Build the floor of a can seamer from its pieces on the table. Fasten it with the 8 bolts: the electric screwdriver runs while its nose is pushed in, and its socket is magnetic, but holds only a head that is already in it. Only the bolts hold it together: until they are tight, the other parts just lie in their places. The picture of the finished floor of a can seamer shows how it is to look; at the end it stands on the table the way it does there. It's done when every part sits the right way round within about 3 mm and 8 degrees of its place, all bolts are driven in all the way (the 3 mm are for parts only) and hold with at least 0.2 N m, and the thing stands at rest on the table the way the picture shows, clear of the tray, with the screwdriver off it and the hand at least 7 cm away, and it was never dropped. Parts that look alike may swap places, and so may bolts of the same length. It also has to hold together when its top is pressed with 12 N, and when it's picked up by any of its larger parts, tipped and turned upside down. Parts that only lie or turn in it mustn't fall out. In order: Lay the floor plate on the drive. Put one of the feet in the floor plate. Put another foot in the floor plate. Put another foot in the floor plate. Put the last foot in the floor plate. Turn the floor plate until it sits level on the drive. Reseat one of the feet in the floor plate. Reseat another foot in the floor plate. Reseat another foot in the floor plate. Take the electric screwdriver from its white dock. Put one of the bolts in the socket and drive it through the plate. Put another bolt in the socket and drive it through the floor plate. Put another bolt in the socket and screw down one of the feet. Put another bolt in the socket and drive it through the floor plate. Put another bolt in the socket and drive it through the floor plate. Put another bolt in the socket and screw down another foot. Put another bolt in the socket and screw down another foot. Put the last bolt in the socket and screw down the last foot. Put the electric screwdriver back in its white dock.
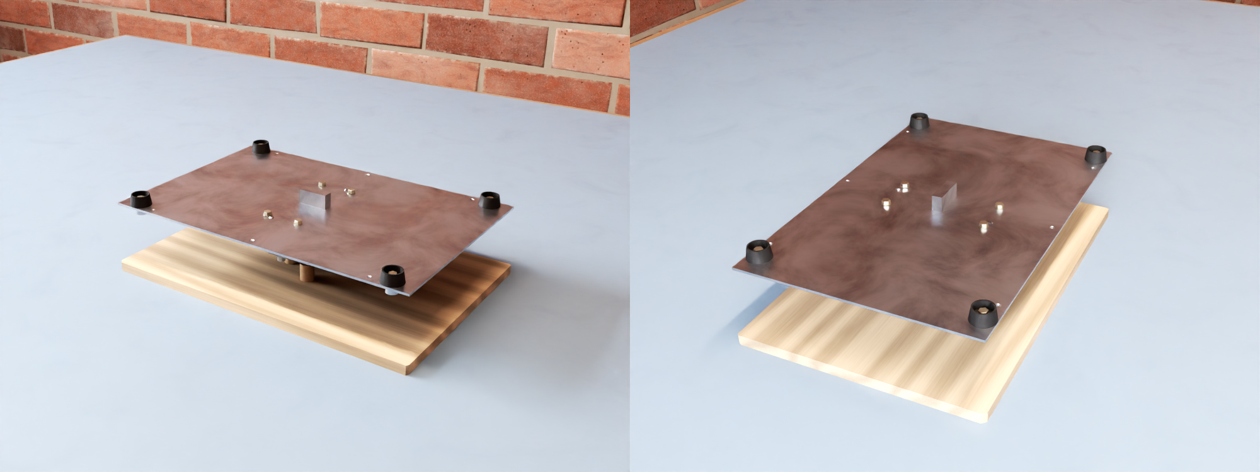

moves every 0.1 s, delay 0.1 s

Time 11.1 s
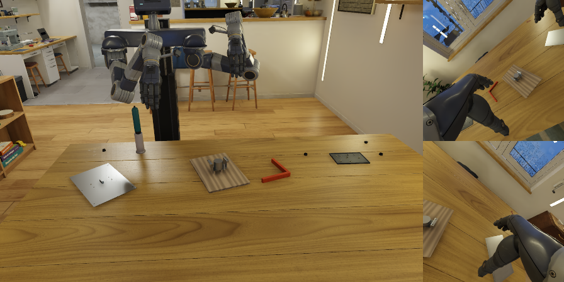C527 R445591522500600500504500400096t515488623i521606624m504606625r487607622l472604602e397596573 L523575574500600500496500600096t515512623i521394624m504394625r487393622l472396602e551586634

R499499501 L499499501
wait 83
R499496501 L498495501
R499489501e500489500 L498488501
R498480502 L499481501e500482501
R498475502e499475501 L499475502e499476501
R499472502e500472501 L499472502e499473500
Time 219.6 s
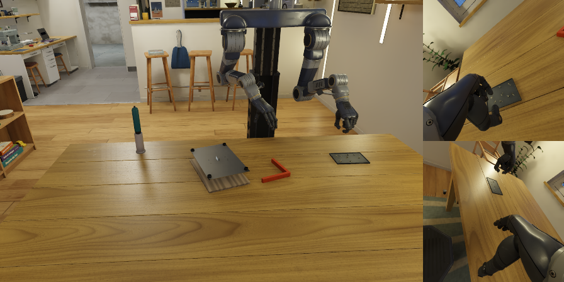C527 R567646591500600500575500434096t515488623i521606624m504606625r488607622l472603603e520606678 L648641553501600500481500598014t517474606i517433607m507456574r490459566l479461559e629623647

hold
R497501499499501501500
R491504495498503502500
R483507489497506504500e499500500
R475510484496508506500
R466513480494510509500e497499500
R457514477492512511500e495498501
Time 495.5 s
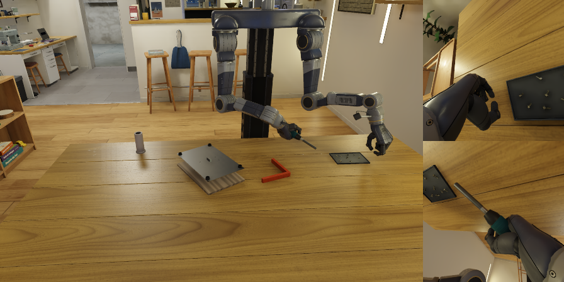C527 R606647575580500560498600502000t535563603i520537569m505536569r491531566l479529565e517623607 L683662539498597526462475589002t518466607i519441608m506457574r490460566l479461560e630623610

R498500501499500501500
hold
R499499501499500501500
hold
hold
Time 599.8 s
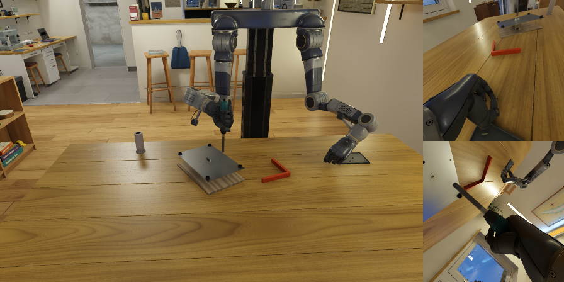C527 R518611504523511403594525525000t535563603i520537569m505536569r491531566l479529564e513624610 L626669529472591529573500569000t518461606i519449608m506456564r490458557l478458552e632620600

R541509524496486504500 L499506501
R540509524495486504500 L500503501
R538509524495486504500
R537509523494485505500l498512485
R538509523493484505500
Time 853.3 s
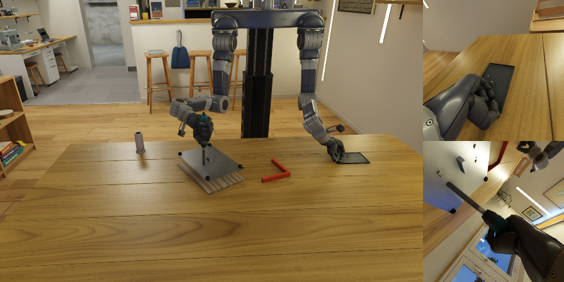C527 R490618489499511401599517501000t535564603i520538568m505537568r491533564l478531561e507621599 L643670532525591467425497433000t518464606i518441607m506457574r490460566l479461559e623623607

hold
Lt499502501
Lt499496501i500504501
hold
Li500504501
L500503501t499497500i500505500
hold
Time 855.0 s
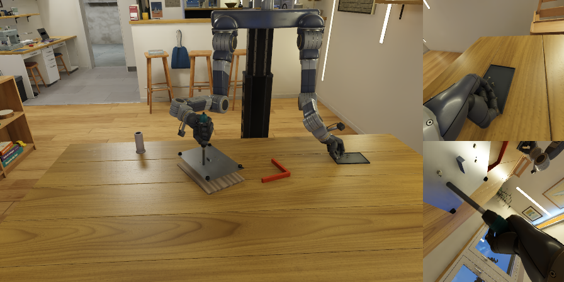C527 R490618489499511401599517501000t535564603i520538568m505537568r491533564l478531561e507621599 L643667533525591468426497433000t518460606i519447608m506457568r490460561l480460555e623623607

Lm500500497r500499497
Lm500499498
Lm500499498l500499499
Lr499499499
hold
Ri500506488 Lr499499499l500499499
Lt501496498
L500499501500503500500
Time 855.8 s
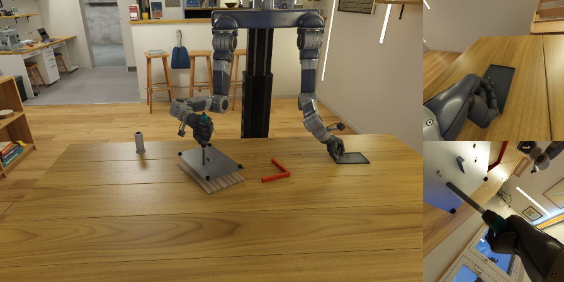C527 R490618489499511401599517501000t535564603i520538568m505537568r491533564l478531561e507621599 L643667533525591468426497433000t518460606i519447608m506456564r490458557l479459552e623623607

L499499501500513500500
R500497501 L497499500500522500500
R500490502 L496500501500530499500
R501480503499498501500 L496500501500536499500
R507472507497494503500i501506488 L496499501500538500500
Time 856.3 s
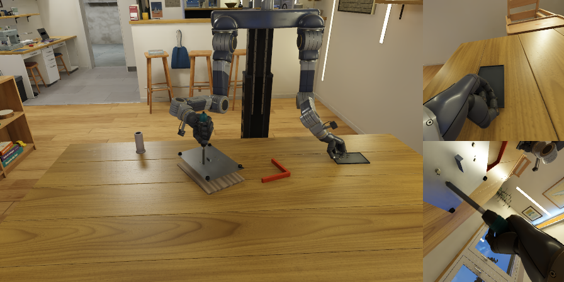C527 R490615489500510401598517502000t535564603i520538568m505537568r491533564l478531561e507621598 L640667532509591461404497472000t518460606i519447608m506456564r490458557l478459551e623625622

R516475511496489506500m500505488l499510488 L496499500499537500500
R528487515494484509500 L496499499499537499500
R538498519492482511500 L495500499499538499500
R543504521491482510500 L495500499500538500500
R543504521491483508500l500510488 L496500499500537500500
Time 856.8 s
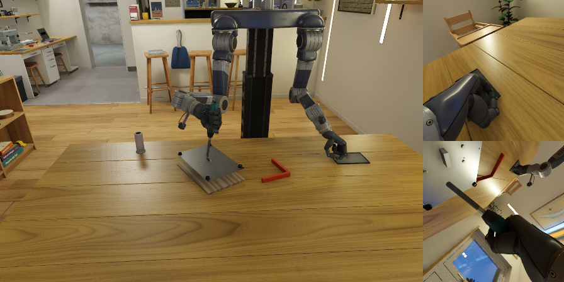C527 R507609497527499404591534525000t535564603i520538568m505537568r491533563l478531561e507621601 L636667532482592465409498541000t518460606i519447608m506456564r490458557l478459551e619623640

R540504520492484507500 L496499498499536500500
R538504520493485507500 L496500498499534500500
R537504520493486506500 L496499498499534501500
R538506521493486506500 L496500497499534501500
R539506522493485506500 L495500497499536500500
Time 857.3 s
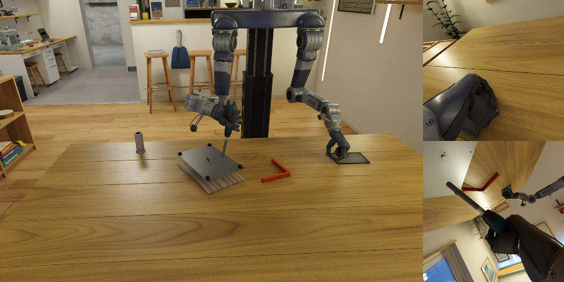C527 R529612509553490416576550542000t535564603i520538568m505537568r491533563l478531561e511623607 L633667531464591482452498588000t518460606i519447608m506456564r490458557l478459551e618624638

R539507522493484506500m500506489 L493499497499537500500
R540508522492484506500 L492498497499538500500
R540508523491484506500r499510489 L493498497499538500500
R540509524491483505500 L493499497499538501500
R539509523491483505500l499510489 L492499497499538501500
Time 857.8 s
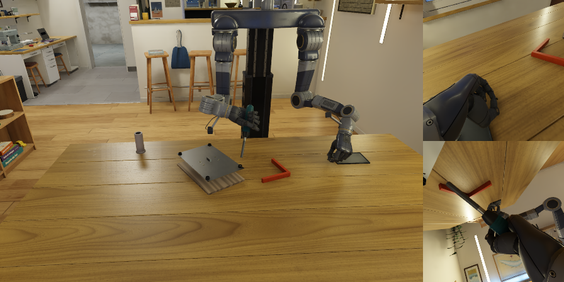C527 R552616521576484437556565552000t535564603i520538568m505537568r491533563l478531561e513624612 L629667530460591509521500598000t518460606i519448608m506456564r490458557l478459551e622624618

R538511523491483505500 L492499497499538500500
R538512524491482505500i502506488 L492500497499536500500
R537513525490481505500 L493504498500529500500
R537513525490481504500l500509489 L495508500500519500500
R537514525489481504500 L497509501500510500500
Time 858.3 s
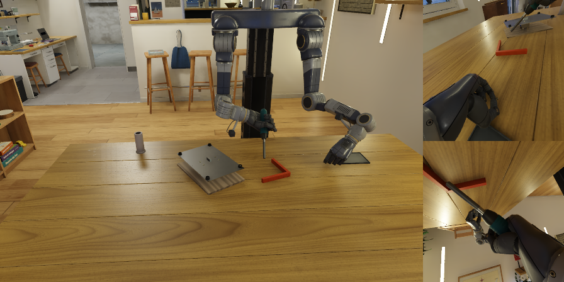C527 R574623535594482470532578554000t535564603i521538568m505537568r491533563l478531561e514624613 L626669529471591529571501571000t518460606i519448608m506456564r490458557l478459551e629620599

R536515525488480504500i501506488 L499507501
R534517526488479504500 L500504501
R534518526488479504500
R533520525487479504500e506498486
R532521526486478503500
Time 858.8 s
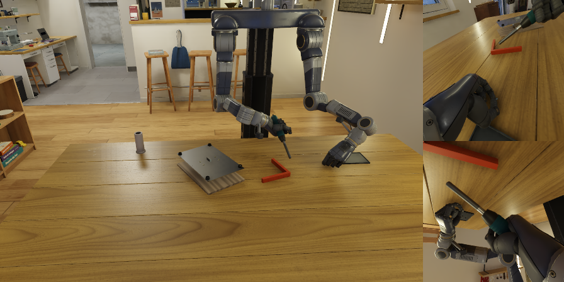C527 R593634550598486512508591541000t535564603i520538568m505537568r491533563l478531561e515623607 L626671529471591530573501568000t519460606i519448607m506456564r490458557l478459551e630619598

R530522528485477503500
R527523530485477503500i500506488 Lt500497499
R520525531486478502500
R514526531487479502500
R511525521489484502500m501506489
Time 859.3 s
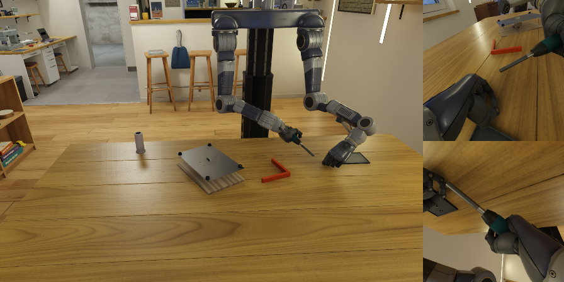C527 R606648568584497554493599516000t535564603i520538568m505537568r491533563l478531561e518622600 L626671529471591530573501568000t519460606i519448607m506456564r490458557l478459551e630619598

R510524510493490501500
R508519501497496501500
R506514496499499501500
R504509495
R503506497
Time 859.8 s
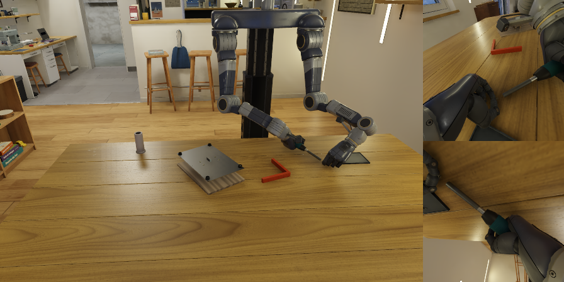C527 R610658569578501562491599509000t535564603i520538568m506537568r491533563l478531561e521620595 L626671529471591530573501568000t519460606i519448607m506456564r490458557l478459551e630619598

R501503499i501506488m500506489
L500501501
R499500500500500501500
R499500500
hold
Lt500497498
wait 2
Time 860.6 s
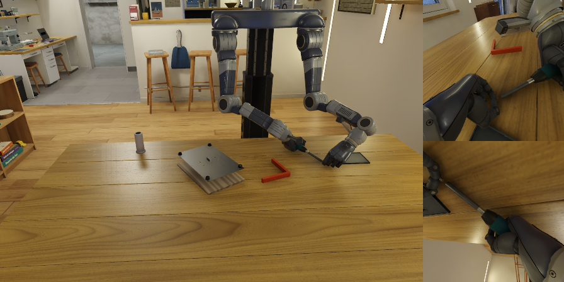C527 R610659569578502562492599508000t535564603i520538568m505537568r490533563l478531561e521620594 L626671529471591530573501568000t519460606i519448607m506456564r490458557l478459551e630619598

Ri501506489
hold
hold
Rm500506490r498510490
hold
hold
hold
Rr499510489
hold
hold
hold
hold
Rm500506489
hold
Rr500510489
hold
hold
hold
hold
Rr499510489
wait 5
Rm501506489
hold
R501499500 Lt501492496i501507496m500500501r500500501l500500501
R503498498l499509490 Lt501486492i502512492
R504498497 Lt502483488i503515489
R503499498 Lm500499499r500499499l500500499
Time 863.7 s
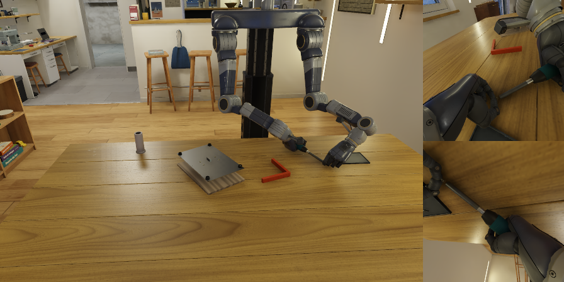C527 R611659568579502562491599508000t535564603i520538568m506537568r491533563l478531561e522619593 L626671529471591530573501568000t519459606i519448607m506456565r490458558l478459552e630619598

R502500499 L499501501t502483488i503516489
R502500499l500509489
R502500499m500506489 Lm500500499
R502501499 L499502501r500500499
R503501498r498510489 L499501501
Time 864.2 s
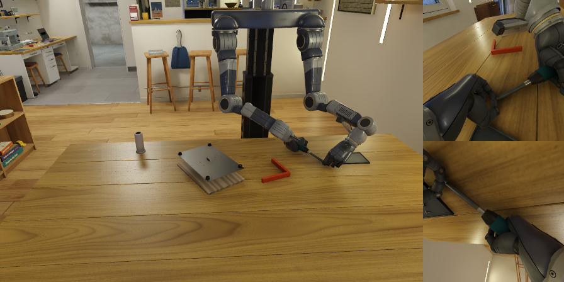C527 R613659567579502562491599508000t535564603i520538568m506537568r491533563l478531561e522619592 L626671529471591529573501569000t519459606i519448607m506455563r490457556l478459551e630619598

R504502496
R504502496l500508489
R503501498l499510488
hold
Rr499510489 L498503504
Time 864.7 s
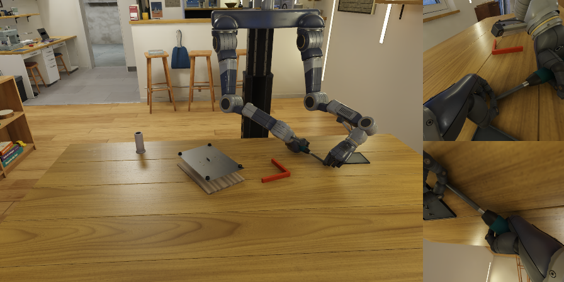C527 R614660566579502561492599507000t535564603i520538568m505537568r490533563l478531561e523618591 L627670528471591529573501569000t518459606i519448608m506455563r490457556l478459551e630619597

R499500501
R497498502 L498502504
R496498503
R496498503r500510488
L498502503
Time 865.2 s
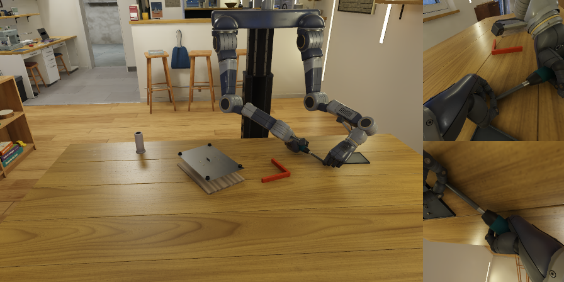C527 R613659566579502562491599508000t535564603i520538568m505537568r491533563l478531561e523619591 L626671529471591530573501569000t518459606i519448608m506455563r490457556l478459551e630619597

hold
Rr499510489l500510488
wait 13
Ri501506490
hold
hold
Rm500505488 Lt504483488
hold
hold
Rl500509489
hold
hold
Rm500506489r498510490
hold
hold
hold
hold
Rr499510489
hold
Ri501506489
hold
hold
hold
hold
hold
hold
Rr500510489
hold
hold
hold
Rm500506490r499510489
Rl499509489
hold
hold
Rl500509489
hold
hold
hold
hold
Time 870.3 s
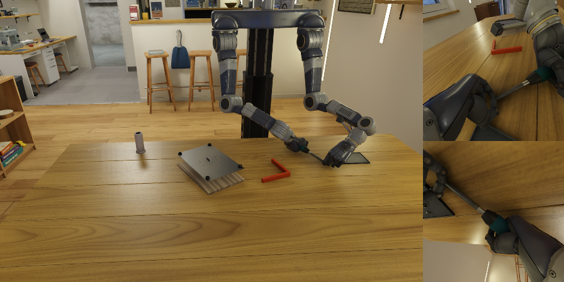C527 R613659567579502562491599508000t535564603i520538568m505537568r490533563l478531560e523618591 L626671529471591529573501568000t519459606i519448608m506455563r490457556l478459551e630619598

Ri500506489 Lt505483489
Rr498510489
hold
Rm500506489
Ri501506489r499510489
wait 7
Rm501506489
hold
Ri501506489
Rr500510489
hold
Lt503486492i502513492
Lt501495498i501505498
Rr499510489 Lt500501500i500499500
Rm500506489 Lt500502500i500498500
Lt500504500i500496500
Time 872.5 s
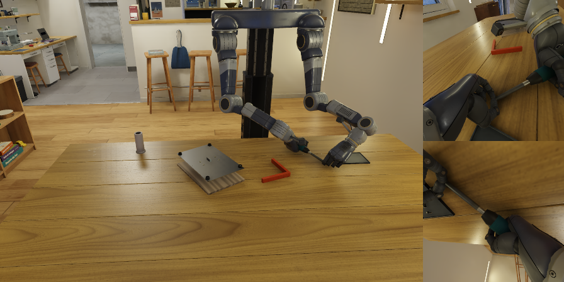C527 R613659567579502562491599508000t535564603i520538568m506537568r491533563l478531560e523619592 L626671529471591529573501568000t519460606i520447608m506455563r490457556l478459551e630619598

Lt500506501i499495500
Lt499507502i499492501m500501505r500500503l501502502
Lt499508502i499493501m500501506r500501504l501502505
Lt498507501i498494501m500500506r500502507l500501504
Lt498506501i498496501m500500506r500501504l500501503
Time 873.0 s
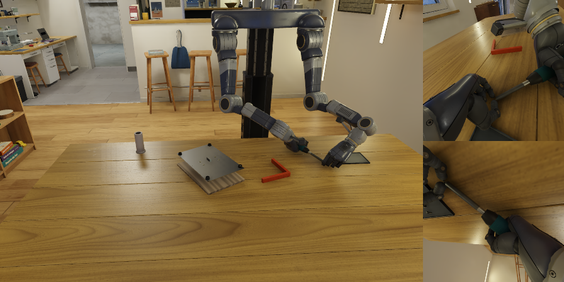C527 R613659567579502562491599508000t535564603i520538568m506537568r491533563l478531560e523619591 L626671529471591529573501568002t519465606i519440607m506456568r490458559l478461554e630619598

L500501501t499502501m500501506r500501506l501500505
L500494501t500496499i501504499m500501503r500501503l501500503
R499499501 L501486502500498499500t501489496i502511495m500500499r500500499l501499500
R497496504r498510489 L507484505498488497500t501484492i503516491m500500497l500500497
R494491507 L515487510496476494500i502512494m500500497r500500497l501500497
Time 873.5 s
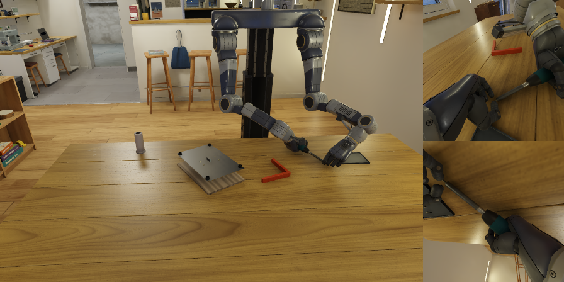C527 R612659567579502562491599508000t535564603i520538568m506537568r491533563l478531560e522619592 L627667529472592528571500571000t518461603i519445605m506457572r490459564l479460558e629621601

R493481507501501500500 L522491513495467492500t499506503i499493505m500500503r500500502l500500502
R491473504502504499500 L524495514496463491500r500501503
R480471496505512500500 L525498514497462490500t499506503r500500502
R467472488510521501500r499510489 L525498513498462489500r500500502
R461475485513525500500 L524498512500462489500t500501501i498500500l500501501
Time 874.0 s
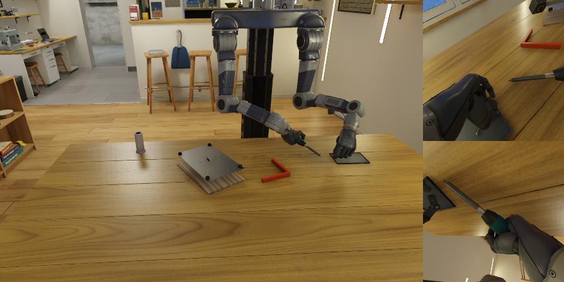C527 R605647567586498551493598516000t535564603i520538568m506537568r490533563l478531560e516623603 L640664535477597504514499599001t517464606i519441608m506457574r490460565l479460559e620625627

R461477486514525499500 L523498512501462489500
R461479486514524497500m500506489 L523498511502462489500
R460480486514524496500 L522498510503463490500
R460481485514523495500l501509488 L518498508503470491500
R461482485514523494500 L513499505503478493500
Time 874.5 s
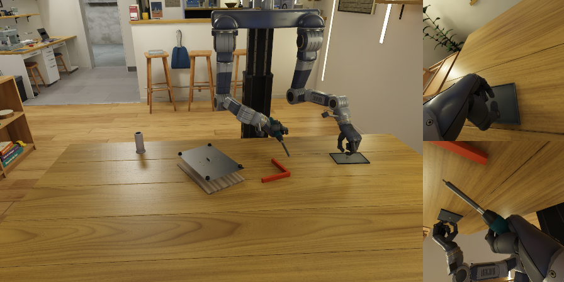C527 R584635557599487504510591541000t535564603i520538568m505537568r490533563l478531560e515625621 L653663540496600497447500585001t517465606i518441608m506457574r490460566l478461560e618624638

R461482484515522493500 L507500503502488496500
R460482485515521492500 L502500502501496499500
R460483485515521491500r500510489l500509489 L500499501
R460483486516521491500
R461483485516521491500
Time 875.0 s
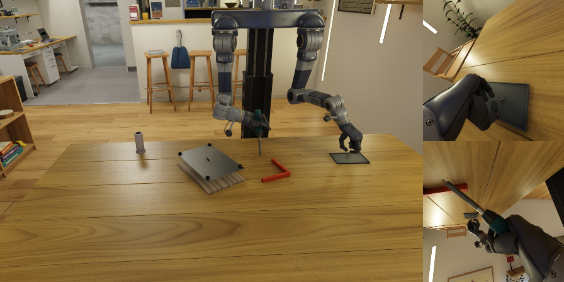C527 R562625546589478459543572554000t535564603i520538568m505537568r491533563l479531560e518624629 L656663541501600499434501575001t517465606i518441608m506457574r490460566l478461560e618624637

R461484485516520491500r499510489
R460484485516520490500
R460484486516520490500
R460484487517519491500
R459485488517519491500l499509489 L500500501
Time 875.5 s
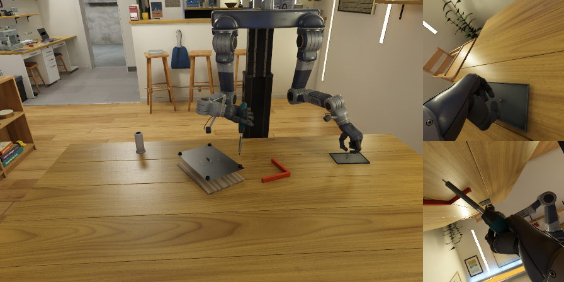C527 R539617537562483424574545551000t535564603i520538568m505537568r491533563l479531560e520624629 L656663541501600499435501576001t517465606i518441608m506457574r490460566l478461560e618624637

R458485489517519491500
R458485490517519491500
R457485492516520493500
R457486494514520494500
R457486498511521495500
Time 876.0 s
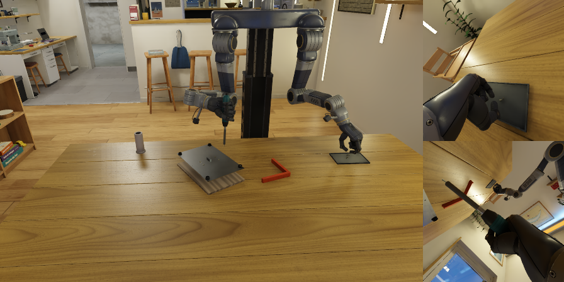C527 R514610530529503404594518530000t535564603i520538568m505537568r491533563l478531560e520625625 L656663541501600499435501576001t517465606i518441608m506457574r490460566l478461560e618624637

R459489503508523497500r498510489
R468497508504520500500
R478506511500515502500
R489509508498509502500
R498508503
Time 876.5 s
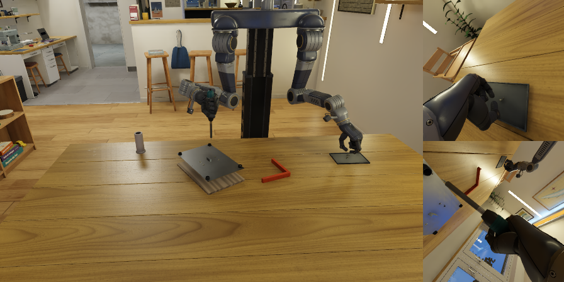C527 R496609532496510401599514498000t535564603i520538568m505537568r490533563l478531560e524624630 L656663541501600499435501576001t517465606i518441608m506457574r490460566l478461560e618624637

hold
hold
R500499501l500509490
Rm500505489
hold
Rr499510490
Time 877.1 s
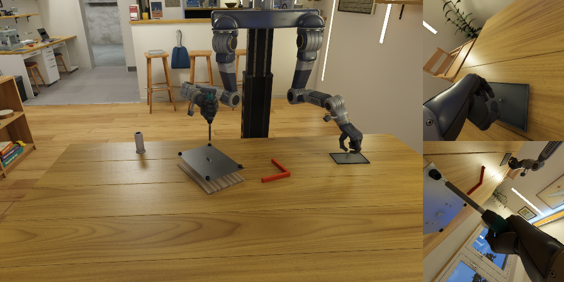C527 R495611532495509401599514496000t535564603i520538568m505537568r490533563l478531560e525624630 L656663541501600499435501576001t517465606i518441608m506457574r490460566l478461560e618624637

Ri502506489
hold
hold
Ri501506489
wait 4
Rr500510490
hold
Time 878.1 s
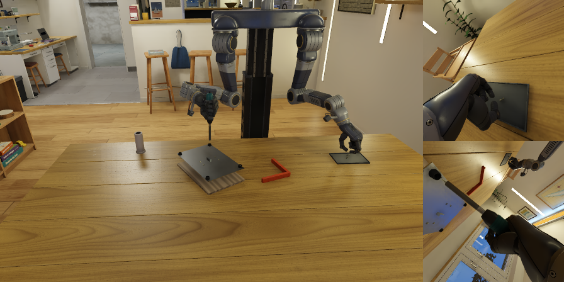C527 R495611532495509401599514496000t535564603i520538568m505537568r491533563l478531560e525624630 L656663541501600499435501576001t517465606i518441608m506457574r490460566l478461560e618624637

Ri500506489
hold
Rr499510490
Rl500509489
hold
hold
hold
Ri501506489r498510490
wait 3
Rm500506489
hold
hold
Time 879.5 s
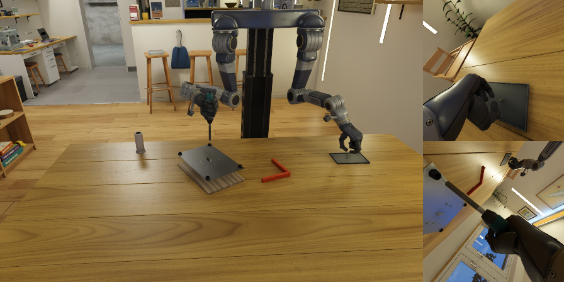C527 R495611532495509401599514496000t535564603i520538568m505537568r490533563l478531560e525624630 L656663541501600499435501576001t517465606i518441608m506457574r490460566l478461560e618624637

hold
hold
hold
Rr499510490
hold
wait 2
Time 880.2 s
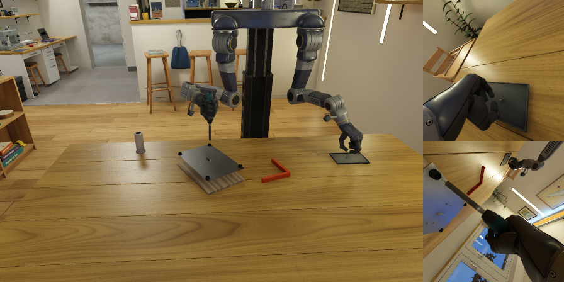C527 R495611532495509401599514496000t535564603i520538568m505537568r491533563l478531560e525624630 L656663541501600499435501576001t517465606i518441608m506457574r490460566l478461560e618624637

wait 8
Rr500510490
hold
hold
hold
hold
Rr499510490
hold
hold
hold
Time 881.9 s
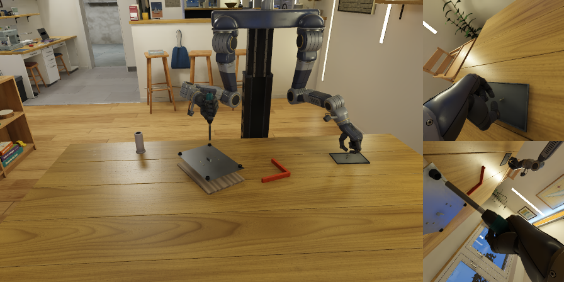C527 R495611532495509401599514496000t535564603i520538568m505537568r491533563l478531560e525624630 L656663541501600499435501576001t517465606i518441608m506457574r490460566l478461560e618624637

Rr498510490
hold
hold
Rl499509490
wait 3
Rm501506490
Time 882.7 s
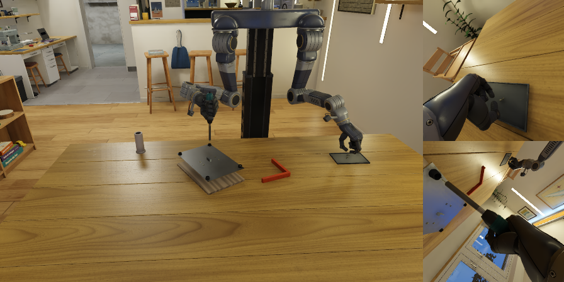C527 R495611532495509401599514496000t535564603i520538568m506537568r490533563l478531560e525624630 L656663541501600499435501576001t517465606i518441608m506457574r490460566l478461560e618624637

hold
R500500501l500508489
R500504501r499510489
R500507501
R500506501
R500505501
R500504501
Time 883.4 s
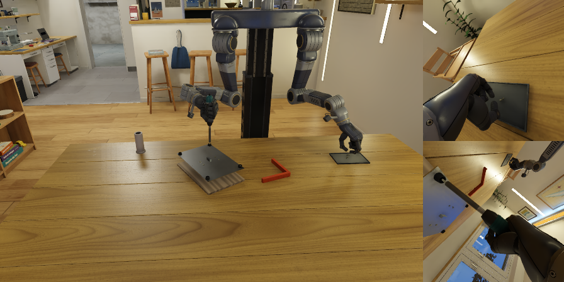C527 R495614532495509401599514496000t535564603i520538568m506537568r491533563l478531560e525624631 L656663541501600499435501576001t517465606i518441608m506457574r490460566l478461560e618624637

R500504501m500506489
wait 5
Rr500510490l501509489
Rm500506489
hold
Rr499510490
Rl499510489
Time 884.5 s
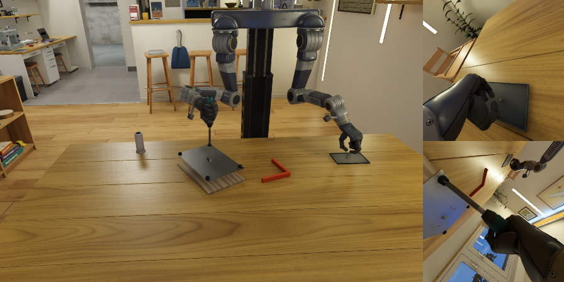C527 R495615532495509401599514496000t535564603i520538568m506537568r491533563l478532560e525624631 L656663541501600499435501576001t517465606i518441608m506457574r490460566l478461560e618624637

R501499501
R502499501
R502500502
R501502502
R500502501
hold
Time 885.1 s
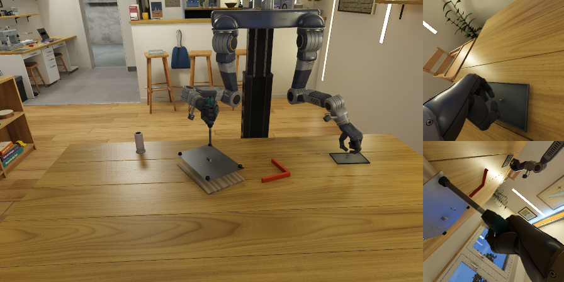C527 R496616532495509401599514496000t535564603i520538568m506537568r491533563l478531560e526623632 L656663541501600499435501576001t517465606i518441608m506457574r490460566l478461560e618624637

Rr498510490
Rm499506489
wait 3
Rm500506489r499510490
hold
hold
Rm501506489l499510489
R500501502
R500502502
R500504503
R500504503
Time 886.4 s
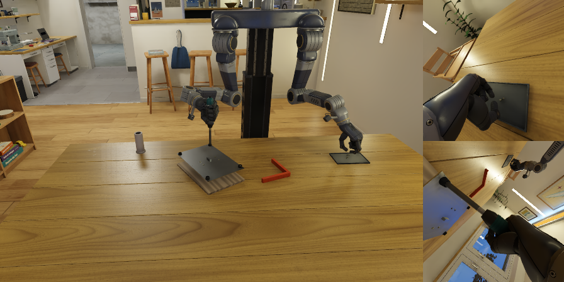C527 R496616533495510401599515496000t535564603i520538568m506537568r490533563l478531560e526623632 L656663541501600499435501576001t517465606i518441608m506457574r490460566l478461560e618624637

R500504502
R500504502
hold
Rr500510490
Ri502506488
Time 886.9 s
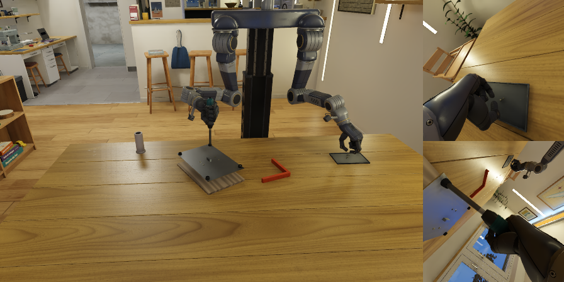C527 R496617533495510401599515496000t535564603i520538568m506537568r490533563l478531560e526623632 L656663541501600499435501576001t517465606i518441608m506457574r490460566l478461560e618624636

R500503502
hold
hold
R500500502r499510490
R500498501i501506489
